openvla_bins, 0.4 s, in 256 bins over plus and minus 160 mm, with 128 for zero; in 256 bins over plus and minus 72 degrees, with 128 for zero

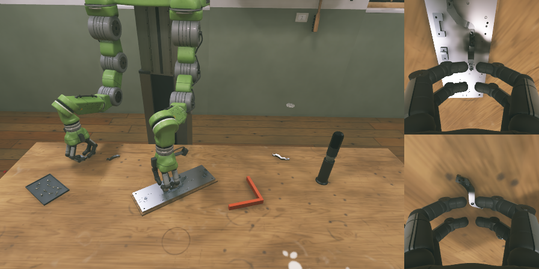R -521 106 1119, 7 86 50, 59 -44 68, 11, tips 18 -14 130, 18 13 129, -18 14 129, -18 -13 129. L -133 187 924, -5 87 49, 54 43 -72, 10, tips 18 13 131, 18 -13 131, -18 -13 131, -18 13 130. Base. Camera 717, 1 -84 -55

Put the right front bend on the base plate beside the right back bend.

128 131 130 128 128 128 32 128 128 128 128 128 128 128 128 128 128 128 128 128 128 128 128 128 128 21 128 128 128 128 128 128 128 128 128 128 128 128 128 128 128
